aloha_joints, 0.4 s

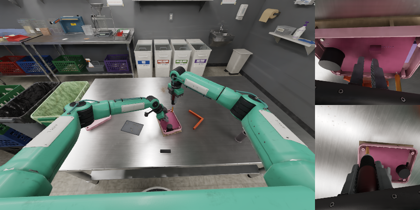R joints 73 24 -74 73 -107 93 107, 702 -139 175, 0 1 -100, -87 -50 0, 30. L joints 71 13 -97 74 93 -48 -35, 622 -89 55, 0 -50 -87, 100 0 0, 14. Torso joints 674. Base. Camera 138 -3 706, 70 -2 -72, -3 -100 0
[1.243, 0.235, -1.695, 1.285, 1.615, -0.839, -0.614, 0.13, 1.273, 0.420, -1.295, 1.280, -1.875, 1.627, 1.861, 0.27, 0.674, 0.000, 0.000, 0.000]

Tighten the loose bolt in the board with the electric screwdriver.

[1.241, 0.232, -1.694, 1.277, 1.619, -0.841, -0.621, 0.13, 1.258, 0.414, -1.302, 1.266, -1.885, 1.609, 1.855, 0.09, 0.674, 0.000, 0.000, 0.000]
